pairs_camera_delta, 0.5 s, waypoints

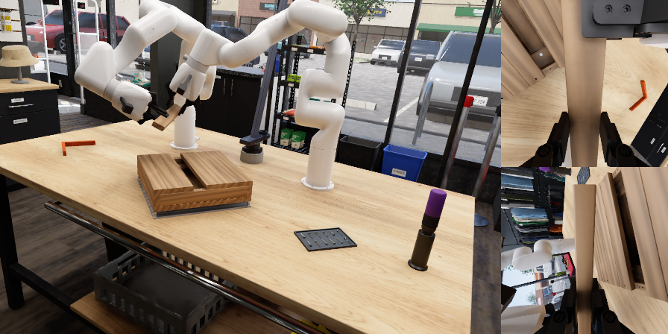R -297 -168 1200, 86 48 16, -50 81 30, 15. L -261 -216 1298, -50 81 30, -87 -48 -15, 37. Camera 522, 9 -94 -34

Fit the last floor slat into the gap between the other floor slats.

R: rotation rx=+0.1 ry=+0.0 rz=+0.0 grip=+24 | L: position x=+0 y=+0 z=+0 rotation rx=+0.0 ry=+0.0 rz=-0.1 grip=-37
